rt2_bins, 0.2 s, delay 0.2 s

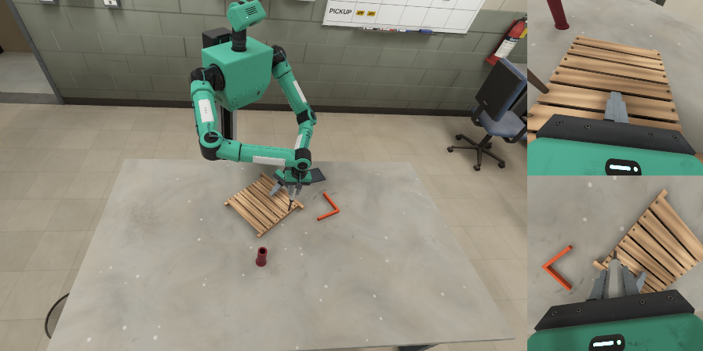R 705 -218 172, -1 -1 -100, -65 -76 1, 27. L 580 -218 42, 0 -83 -56, -100 0 0, 0. Base. Camera 1141 -926 1127, -46 51 -73, 69 72 8

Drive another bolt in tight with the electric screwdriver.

0 128 128 127 128 128 128 223 128 128 128 128 128 128 255 128 128 128
